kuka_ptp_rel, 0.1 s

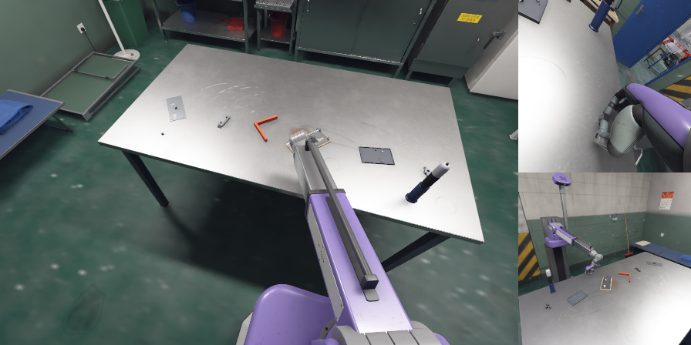R joints -20 71 218 -26 -98 137, 640 123 1, -1 1 -100, -41 -91 0, 0, tips 18 35 104, 19 59 104, 7 32 72, -8 28 66, -17 31 57. Torso joints 685. Base. Head 17 55. Camera 25 193 894, 55 17 -82, 29 -96 0

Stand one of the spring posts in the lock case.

PTP_REL {A1 0.00, A2 0.08, A3 -0.6, A4 0.00, A5 -0.07, A6 -0.03}
GRIP(0.1)
